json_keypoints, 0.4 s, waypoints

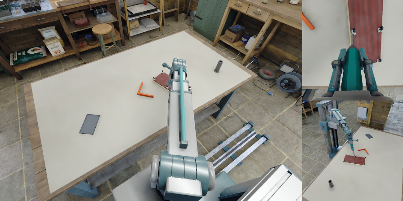R 573 -399 141, 31 -14 -94, 21 -95 21, 28. Base. Camera 18 130 902, 51 -33 -79, -54 -84 0
{"arm": {"points": [535.9, -382.4, 254.1, 567.5, -376.6, 136.1, 577.7, -422.1, 146.3]}, "base": [0.0, 0.0, 0.000]}

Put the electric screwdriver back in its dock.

{"arm": {"points": [546.9, -541.4, 316.7, 565.3, -543.0, 197.7, 570.2, -562.2, 200.4]}, "base": [0.0, -0.1, 0.000]}
